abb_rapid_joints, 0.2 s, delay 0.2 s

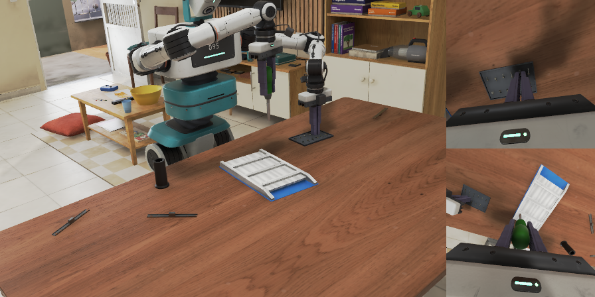R joints 107 11 -83 88 -74 101 -111, 417 4 261, 1 -1 -100, 19 -98 1, 35. L joints 62 67 -76 119 75 -85 41, 375 297 15, 0 0 -100, 18 98 0, 5. Torso joints 302. Base. Camera 1553 -1097 722, -73 57 -39, 64 77 -7
T_ROB_R: MoveAbsJ [106.8,10.9,-82.6,88.0,-73.9,101.1,-111.3], vmax, fine, tool0;
T_ROB_R: g_MoveTo 34.6;
T_ROB_L: MoveAbsJ [61.6,66.9,-75.6,119.5,74.6,-85.3,41.4], vmax, fine, tool0;
T_ROB_L: g_MoveTo 5.0;
Set_torso [302.2];
Set_base [0.0,0.0,0.0];

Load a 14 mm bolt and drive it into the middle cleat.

T_ROB_R: MoveAbsJ [106.8,10.0,-82.5,86.8,-74.4,100.9,-112.6], vmax, fine, tool0;
T_ROB_R: g_MoveTo 0.0;
T_ROB_L: MoveAbsJ [61.5,66.9,-75.7,119.4,74.6,-85.2,41.3], vmax, fine, tool0;
T_ROB_L: g_MoveTo 7.6;
Set_base [-0.1,0.0,0.0];
